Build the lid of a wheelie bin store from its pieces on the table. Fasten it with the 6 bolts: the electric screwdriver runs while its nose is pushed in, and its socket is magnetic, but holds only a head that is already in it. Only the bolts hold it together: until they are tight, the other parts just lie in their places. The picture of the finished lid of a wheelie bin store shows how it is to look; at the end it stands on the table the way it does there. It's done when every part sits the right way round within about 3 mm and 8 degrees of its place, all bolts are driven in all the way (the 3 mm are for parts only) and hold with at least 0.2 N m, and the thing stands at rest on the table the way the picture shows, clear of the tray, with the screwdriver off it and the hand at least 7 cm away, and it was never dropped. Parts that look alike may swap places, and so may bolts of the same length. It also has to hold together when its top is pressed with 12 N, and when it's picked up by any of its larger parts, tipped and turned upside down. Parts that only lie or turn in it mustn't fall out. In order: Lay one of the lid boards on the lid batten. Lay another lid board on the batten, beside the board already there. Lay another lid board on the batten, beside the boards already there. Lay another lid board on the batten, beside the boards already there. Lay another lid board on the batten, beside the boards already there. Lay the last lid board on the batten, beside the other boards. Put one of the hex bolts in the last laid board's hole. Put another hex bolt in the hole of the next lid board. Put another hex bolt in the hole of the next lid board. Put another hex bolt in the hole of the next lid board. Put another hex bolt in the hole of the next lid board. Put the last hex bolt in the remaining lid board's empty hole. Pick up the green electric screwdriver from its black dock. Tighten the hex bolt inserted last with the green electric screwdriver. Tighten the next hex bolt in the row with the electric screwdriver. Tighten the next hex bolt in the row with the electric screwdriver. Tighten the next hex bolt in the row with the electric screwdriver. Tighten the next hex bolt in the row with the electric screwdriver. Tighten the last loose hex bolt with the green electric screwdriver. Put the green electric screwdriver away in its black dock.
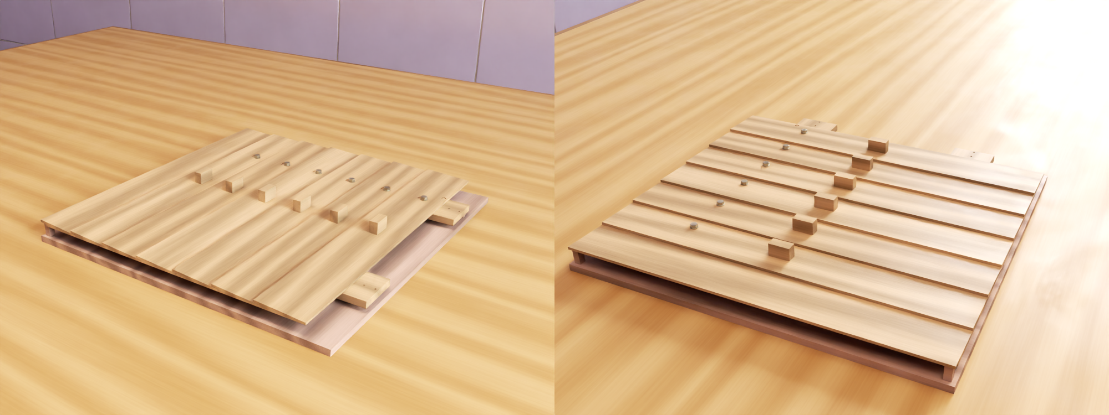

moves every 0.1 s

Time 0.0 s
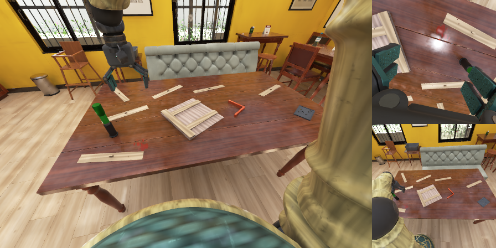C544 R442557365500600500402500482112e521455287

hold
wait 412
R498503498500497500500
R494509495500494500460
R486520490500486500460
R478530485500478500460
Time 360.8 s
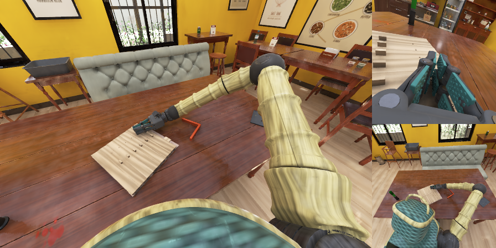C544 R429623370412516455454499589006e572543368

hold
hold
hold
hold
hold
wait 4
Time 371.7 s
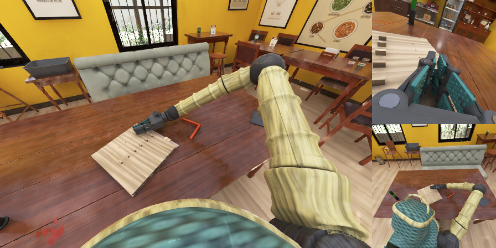C544 R429623370412516455454499589006e572543368

hold
hold
hold
hold
hold
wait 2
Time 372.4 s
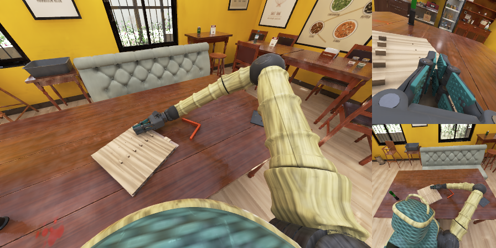C544 R429623370412516455454499589006e572543368

hold
hold
hold
hold
hold
hold
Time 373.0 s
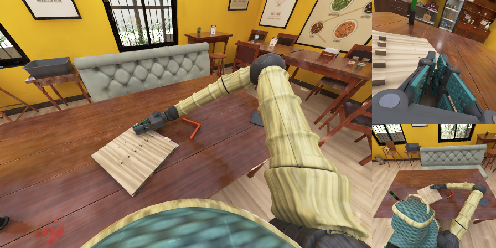C544 R429623370412516455454499589006e572543368

hold
hold
hold
hold
hold
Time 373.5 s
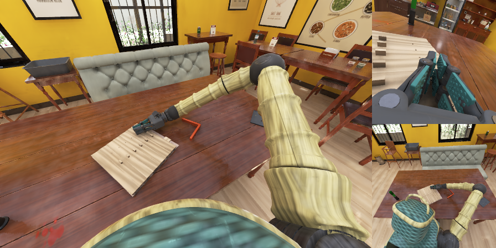C544 R429623370412516455454499589006e572543368

hold
hold
hold
hold
hold
hold
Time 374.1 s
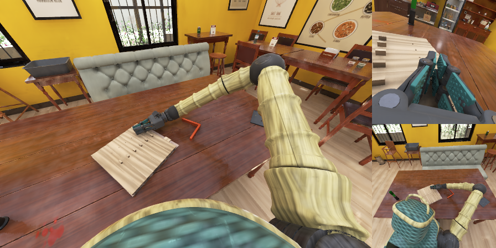C544 R429623370412516455454499589006e572543368

hold
hold
hold
hold
hold
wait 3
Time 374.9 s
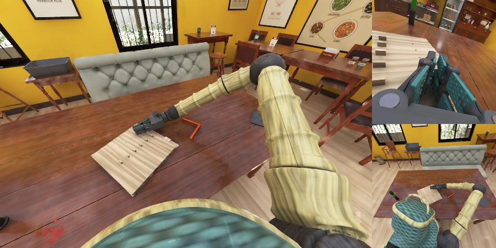C544 R429623370412516455454499589006e572543368

hold
hold
hold
hold
hold
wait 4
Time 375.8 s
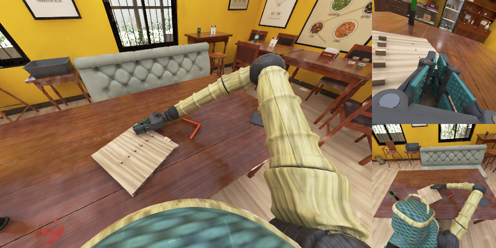C544 R429623370412516455454499589006e572543368

hold
hold
hold
hold
hold
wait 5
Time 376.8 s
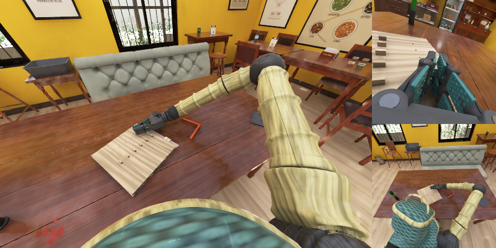C544 R429623370412516455454499589006e572543368

R499498499
R499492499
R501482501501500498500
R505472504502500496500
R511473510506498490500e499453484
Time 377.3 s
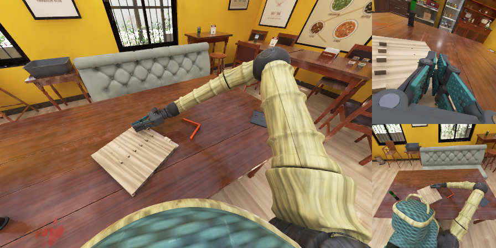C544 R430616371412519456455499589006e573535365

R519483518510497481500e494446480
R525493526514496474500e488442477
R529500529517496470500e473437473
R530503531518496469500
R531504531519495469500
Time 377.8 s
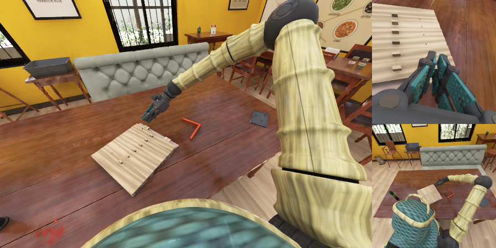C544 R442613382430559460449499586006e562505352

R531506531520495469500
R531508531521496469500
R531510532521496469500
R531511532521496470500
R528516528518496475500e430491471
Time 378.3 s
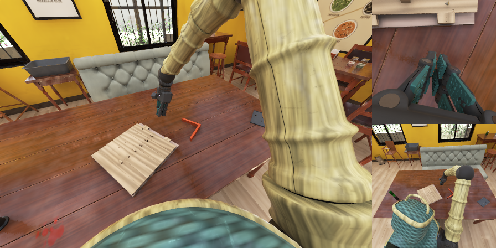C544 R461617401482597487442500581006e525483333

R521525520514497482500
R513528512509498489500
R505524505504499494500
R501515501
hold
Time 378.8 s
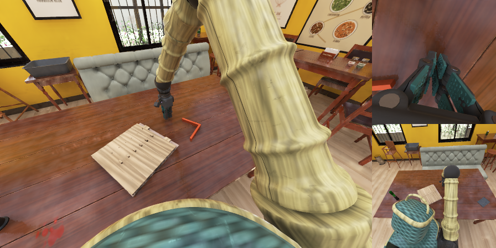C544 R467628406500600500439500580006e507487330

hold
hold
hold
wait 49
R500501499
R500502499
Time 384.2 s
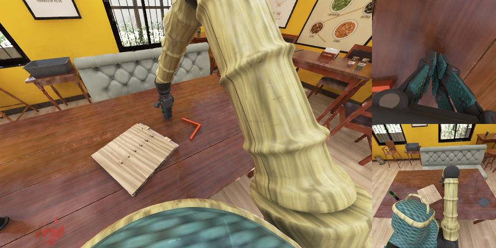C544 R467629406501600500439500580006e507487331

R500503500
R500503500
R500503500
R500503500
R500502500
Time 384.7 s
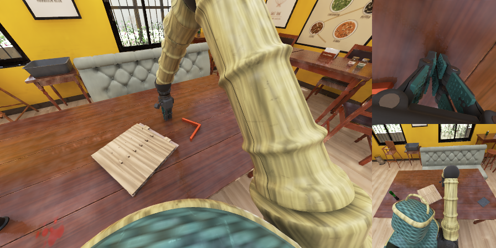C544 R467631406501600500439500580006e507488331

R500502500
R500502500
R500502499500500500514
hold
hold
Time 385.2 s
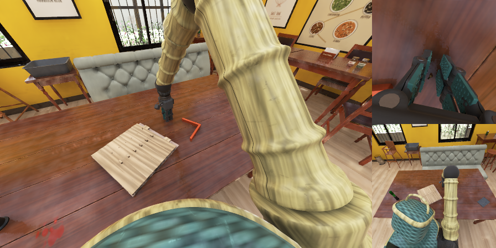C544 R467632406501600500439500580020e506488332

hold
hold
hold
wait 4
R500499500
R500497500
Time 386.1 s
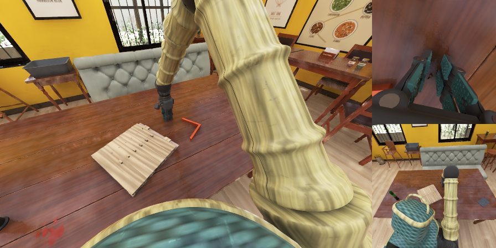C544 R467632406501600500439500580020e506488332

R500495500
R500493499
R500494499
hold
R500499500
hold
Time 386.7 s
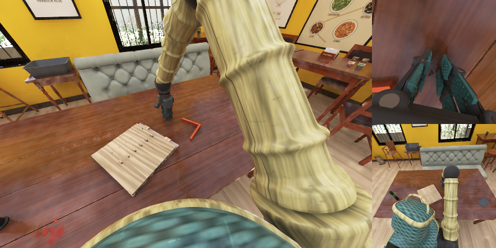C544 R467629406501600500439500580020e507487330

hold
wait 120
R499500500500500500494
R499500501500503500500
R499500501499508501500
R499501501499513502500
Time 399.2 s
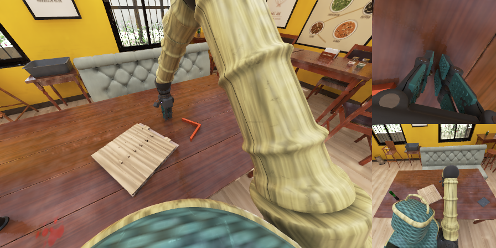C544 R467629406500600499446501584014e506487330

R499501502499516502500
R499501503499516501500
R498500503499513501500
R499501502500508501500
R500502500
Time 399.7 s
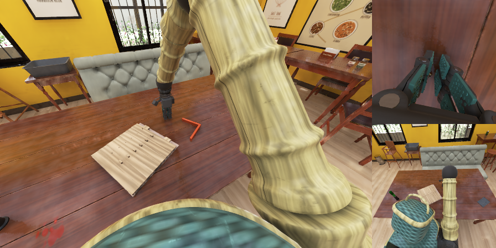C544 R466630408497600498466500594014e504488330

R500503499500501500500
R500503500
R500503500
R500503500
R499502500
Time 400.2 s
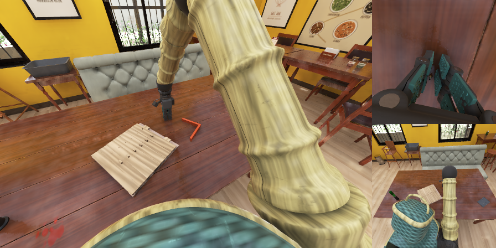C544 R466632408497600498466501594014e503489331

R500502500
R500502500
R500500500
hold
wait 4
R500500499500500500486
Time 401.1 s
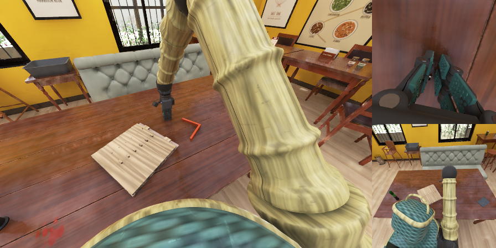C544 R466632408497600498466501594014e503489331

hold
R500500500
hold
hold
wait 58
R500498500
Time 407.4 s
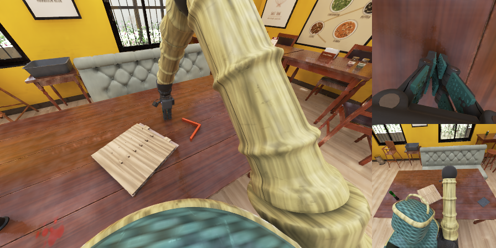C544 R466632408497600498466501594006e503489331

R500494499
R499487498500500501500
R496474495499500503500
R492465491497500507500
R483466483494501515500
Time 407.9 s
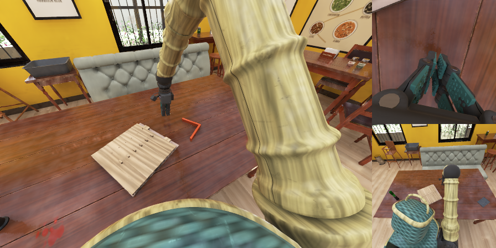C544 R463620405490599496466500594006e508483327

R474474475491501523500
R469483470489501528500
R467490468489501530500
R467494469489501530500
R469494469489501530500e585547544
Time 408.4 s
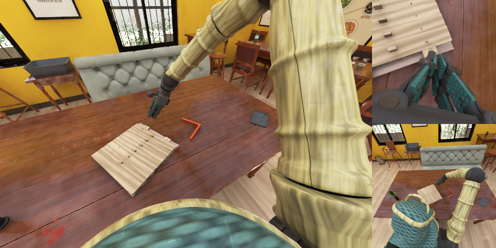C544 R446612389443580481468500595006e545486339

R470496469489500531500
R470497468489501532500e570571543
R472499470489501531500e551572536
R473501471490501529500e539575532
R479510477493501523500
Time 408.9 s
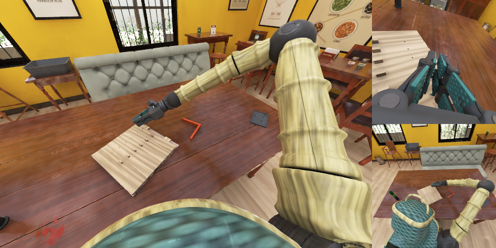C544 R431612373411536471469500595006e575519358

R487520486495501515500
R493522492497501508500
R496519497
R499512499500500501500
hold
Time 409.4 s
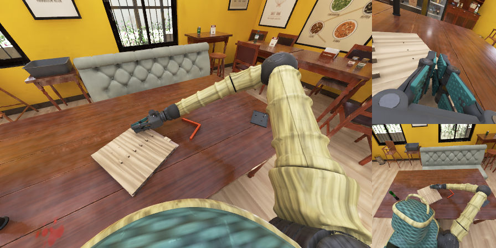C544 R428620370408526471470500595006e581541365

hold
hold
hold
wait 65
R501501500
R501503500
